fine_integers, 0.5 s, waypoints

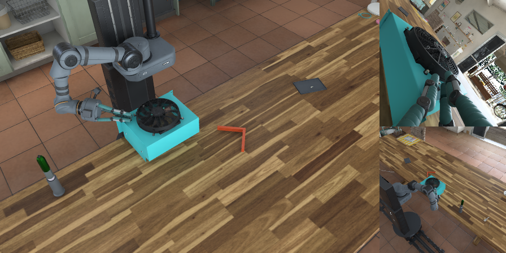R 391 -253 157, 74 66 -11, 8 7 99, 15. Base. Camera 1427 -660 1205, -56 40 -72, 61 79 -4
39051,-25273,15656,8178,18324,16385,1521,0,0,0

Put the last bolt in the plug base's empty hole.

42520,-21060,26439,13936,19553,16121,1524,0,10,0
